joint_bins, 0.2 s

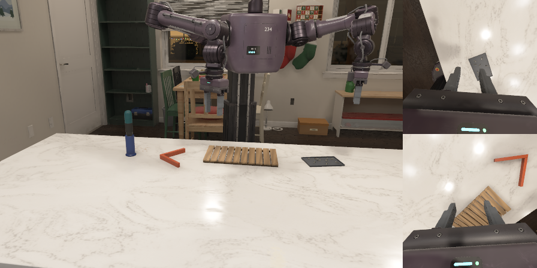R joints 117 60 -123 109 -77 10 20, 449 -304 1005, 0 0 -100, -90 -43 0, 58. L joints 117 57 -120 107 -79 11 12, 463 295 1021, 1 0 -100, 82 -57 1, 38. Torso joints 781. Base. Camera 1560 -605 1273, -93 21 -30, 22 98 0

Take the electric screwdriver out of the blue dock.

130 143 126 108 122 128 119 146 128 128 128 128 128 128 128 87 127 128 128 128
